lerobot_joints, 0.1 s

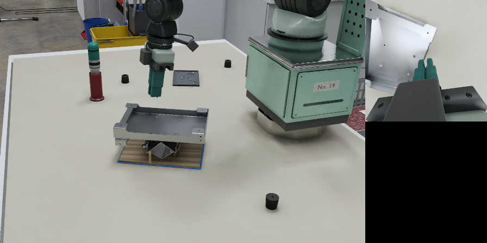R joints -18 38 -24 127 55 18 -60, 402 -44 135, 11 0 -99, 11 -99 1, 6. Camera 674 1009 591, -28 -85 -45, -95 31 2
{"j1.pos": -18.0, "j2.pos": 38.5, "j3.pos": -24.0, "j4.pos": 126.7, "j5.pos": 55.3, "j6.pos": 18.4, "j7.pos": -60.1, "grip.pos": 6}

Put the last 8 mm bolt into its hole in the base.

{"j1.pos": -24.0, "j2.pos": 40.4, "j3.pos": -27.5, "j4.pos": 122.7, "j5.pos": 47.6, "j6.pos": 24.5, "j7.pos": -57.3, "grip.pos": 0}
